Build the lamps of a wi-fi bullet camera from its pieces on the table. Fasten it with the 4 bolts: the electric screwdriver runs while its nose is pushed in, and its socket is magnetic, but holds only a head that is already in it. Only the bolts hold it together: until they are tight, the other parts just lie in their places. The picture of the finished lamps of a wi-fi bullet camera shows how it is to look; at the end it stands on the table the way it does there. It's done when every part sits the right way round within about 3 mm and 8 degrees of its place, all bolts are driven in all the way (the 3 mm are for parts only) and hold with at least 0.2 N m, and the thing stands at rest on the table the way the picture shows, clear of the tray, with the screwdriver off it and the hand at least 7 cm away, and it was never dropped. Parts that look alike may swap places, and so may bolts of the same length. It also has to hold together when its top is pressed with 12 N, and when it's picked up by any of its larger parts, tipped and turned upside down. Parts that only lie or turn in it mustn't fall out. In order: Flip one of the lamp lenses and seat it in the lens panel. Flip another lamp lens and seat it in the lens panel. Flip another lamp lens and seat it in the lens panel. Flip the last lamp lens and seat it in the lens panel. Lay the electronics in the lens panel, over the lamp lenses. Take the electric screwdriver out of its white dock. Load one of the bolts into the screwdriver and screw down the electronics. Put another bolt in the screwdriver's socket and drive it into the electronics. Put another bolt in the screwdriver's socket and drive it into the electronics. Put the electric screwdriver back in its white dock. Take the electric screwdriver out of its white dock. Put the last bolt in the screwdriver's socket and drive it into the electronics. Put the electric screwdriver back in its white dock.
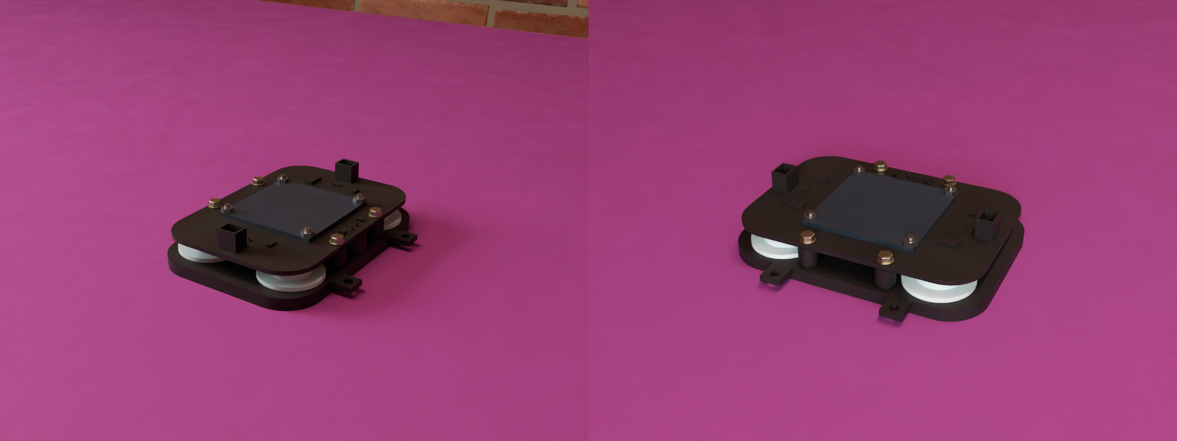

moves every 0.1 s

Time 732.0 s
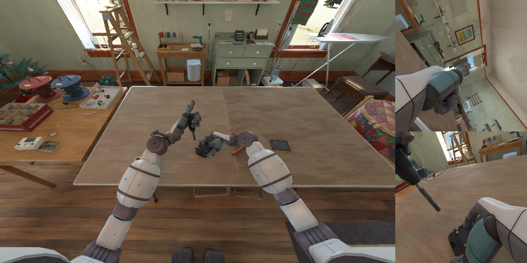C550 R516669359432567469469512594050t520512652i520609653m509555592e605646246 L509608358596475490490504401000t587384598i531452593m507454587e419655234 E500550

R516480504499502499500i501495500 L463471482508501486500
R523484505499504498500i501495500 L464472482508501486500e518506480
R531490505499507496500t502503496i502492494 L463472481508501486500e509504483
R538495505498511494500t503507489i503491488 L460472481508501486500m500499495e498500486
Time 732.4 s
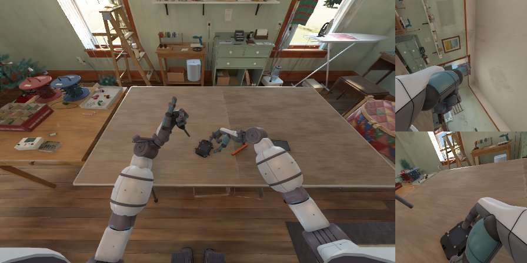C550 R527663361433569474478515596042t522515650i522600649m509555592e610643246 L492595350590458486492516402000t587384598i531452593m507454587e424657225 E500550

R542500504498514493500t503509483i503491484 L459472481508501486500e502501488
R544504502498515492500t502509486i503492489 L460471482508501485500e514503491
R546508501498516491500t501509492i502491495 L462472482509501485500
R549506503498516491500t500509497i501490499 L464472482509501486500i501500495m501499495
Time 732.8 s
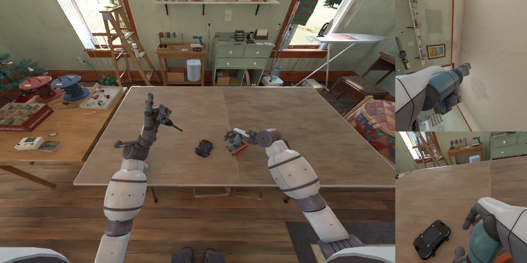C550 R547665363437576487503519598024t524527634i525588636m509555592e618640238 L475582342580443480497529404000t587384598i531452593m507455586e427658221 E500550

R548506503498516491500t500509499i501490500 L465474484508501486500e521503499
R546504503498516491500i501490500 L466473486508502486500
R546504504498517491500t500505500i501495500 L470475487508502487500m500499495
R549504505498517491500t500506500i501496500 L476480489506501489500
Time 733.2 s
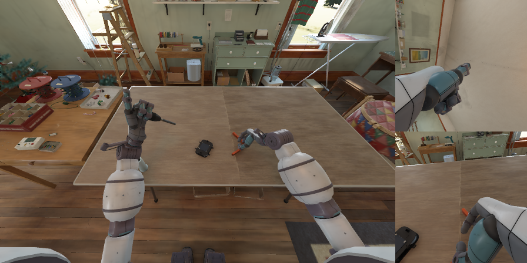C550 R568667365445583499529520594010t524536633i526577636m509555592e622638232 L461571336568432473502539408000t587384598i531452593m507455586e435659221 E500550

R550504504498516491500t499500500i500499499 L484487492504501492500
R549504504498516491500t500499499i501494498m500499499 L492492495
R548504504497516491500t501505497i502490496m500499496 Li500500495
R546501505497516491500t502512495i503486494 L499499500501500499500
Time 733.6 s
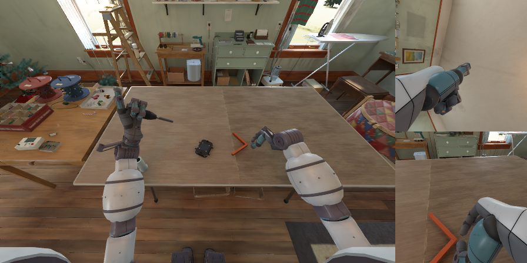C550 R589669368456589507552519583002t525540631i528569632m509554590e625637230 L457568334565430471503541409000t587384598i531453593m507455586e438659221 E500550

R547499506498516490500t501512495m500500496 Lm500499495
R549501505498516490500t499499503i498509504m500500504 L501500500501500499500
R550501505498517491500t499495504 L501500500
R548500504498517491500
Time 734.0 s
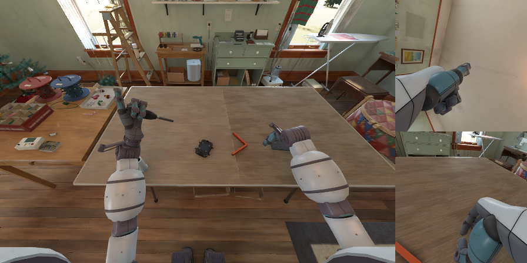C550 R611668370470594514573513567001t524542632i527574635m509554592e625636231 L457568334564429470504542409000t587384598i531453593m507455586e439659222 E500550

R546500504497516491500
R545502504497516491500
R540506505498514492500
R531512504498510493500
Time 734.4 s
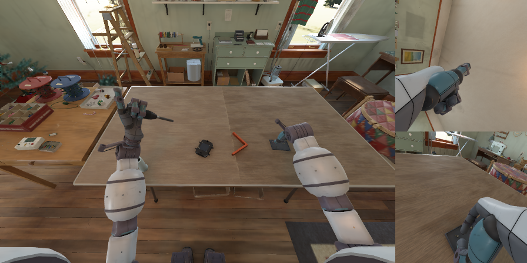C550 R630670372483597516586507550003t524541633i527575635m509554593e625636235 L457569334564429470504541409000t587384598i531453593m507455586e439659222 E500550

R520515502499507495500
R510516501500504497500e498501501
R503513500
R501508500
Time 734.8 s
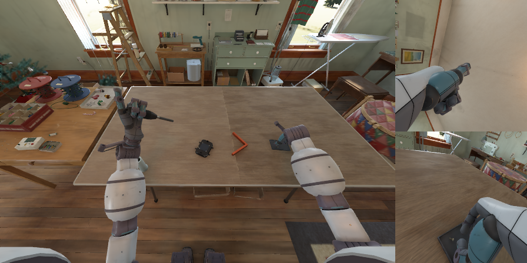C550 R634676373487598516589504546003t524541633i527575635m509554593e625636236 L457569334564429470504542409000t587384598i531453593m507455586e439659222 E500550

R499504501
R499501501
hold
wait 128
R499500502
